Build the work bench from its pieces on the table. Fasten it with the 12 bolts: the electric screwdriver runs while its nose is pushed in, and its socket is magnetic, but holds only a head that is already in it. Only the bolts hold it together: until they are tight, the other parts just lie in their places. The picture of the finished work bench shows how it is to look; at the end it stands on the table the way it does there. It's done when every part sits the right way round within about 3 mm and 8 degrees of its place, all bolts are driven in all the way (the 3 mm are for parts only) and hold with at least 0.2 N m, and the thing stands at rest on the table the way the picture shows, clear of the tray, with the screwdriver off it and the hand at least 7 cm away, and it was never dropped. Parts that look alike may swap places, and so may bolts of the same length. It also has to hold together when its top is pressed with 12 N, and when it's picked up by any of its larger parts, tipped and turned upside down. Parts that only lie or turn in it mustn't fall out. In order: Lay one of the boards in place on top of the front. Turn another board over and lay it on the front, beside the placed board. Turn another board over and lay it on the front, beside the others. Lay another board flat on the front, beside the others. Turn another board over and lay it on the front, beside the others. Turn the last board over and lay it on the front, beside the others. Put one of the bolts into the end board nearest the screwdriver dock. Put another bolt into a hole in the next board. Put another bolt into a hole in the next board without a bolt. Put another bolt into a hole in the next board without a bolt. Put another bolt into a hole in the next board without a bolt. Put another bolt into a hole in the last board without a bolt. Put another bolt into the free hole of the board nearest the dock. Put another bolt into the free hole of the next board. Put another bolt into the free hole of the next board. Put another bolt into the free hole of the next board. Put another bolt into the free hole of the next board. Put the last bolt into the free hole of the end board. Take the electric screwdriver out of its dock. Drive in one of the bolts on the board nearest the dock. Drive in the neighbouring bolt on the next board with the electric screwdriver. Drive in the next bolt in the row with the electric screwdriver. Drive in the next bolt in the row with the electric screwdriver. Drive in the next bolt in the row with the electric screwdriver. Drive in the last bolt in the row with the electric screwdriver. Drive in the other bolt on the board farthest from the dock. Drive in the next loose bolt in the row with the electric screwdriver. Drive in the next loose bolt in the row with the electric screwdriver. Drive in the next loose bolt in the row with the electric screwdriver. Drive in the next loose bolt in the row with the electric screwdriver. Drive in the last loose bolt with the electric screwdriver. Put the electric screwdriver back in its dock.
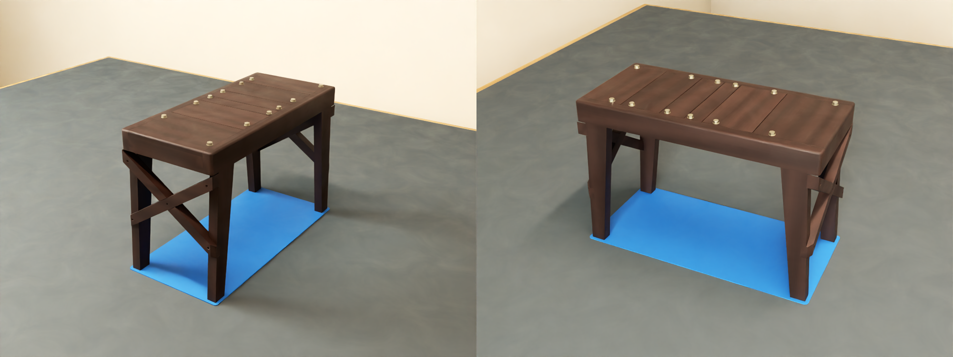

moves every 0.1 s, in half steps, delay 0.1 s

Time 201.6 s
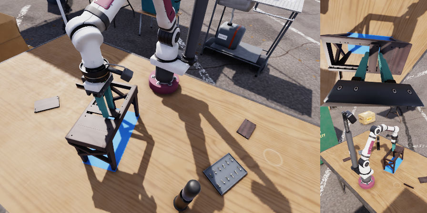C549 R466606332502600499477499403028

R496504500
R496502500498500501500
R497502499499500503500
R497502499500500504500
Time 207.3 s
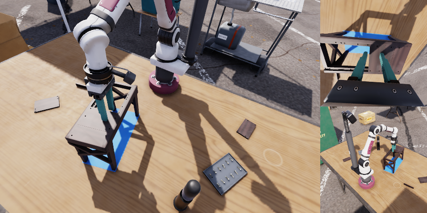C549 R466608331497600495478494403034

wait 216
R500498500
R500492500
R495484503499500503493
R484474509499500510500
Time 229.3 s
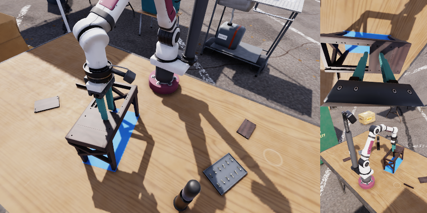C549 R465607331497600495478494403034

R468470521498500517500
R445470541500500528500
R427478558501502534493
R423490567504502535500
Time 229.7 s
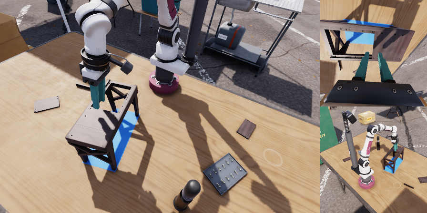C549 R454601340478597494479489403020

R425502571506502531500
R426512577507502528500
R429520582508502526500
R438524581509504520500
